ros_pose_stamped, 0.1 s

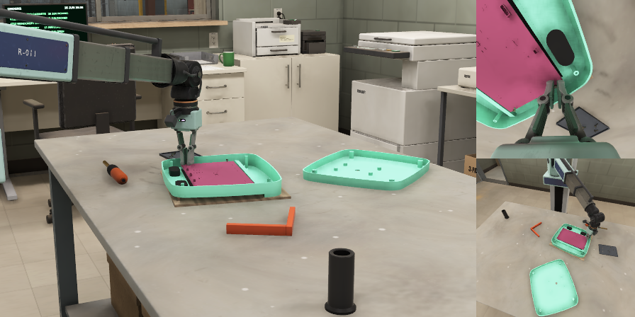R 661 453 43, 0 0 -100, -74 67 0, 5. Base. Camera 56 -1239 473, 40 89 -23, 91 -41 -1
pose: {position: {x: 0.6612, y: 0.4532, z: 0.0434}, orientation: {x: -0.405, y: 0.914, z: 0.002, w: 0.000}}
gripper: {position: 0.0050}
base: {forward: 0.0000, left: 0.0000, turn_left: 0.000}

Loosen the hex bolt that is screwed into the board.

pose: {position: {x: 0.6617, y: 0.4528, z: 0.0415}, orientation: {x: -0.405, y: 0.914, z: 0.001, w: 0.000}}
gripper: {position: 0.0046}
base: {forward: 0.0000, left: 0.0001, turn_left: 0.000}
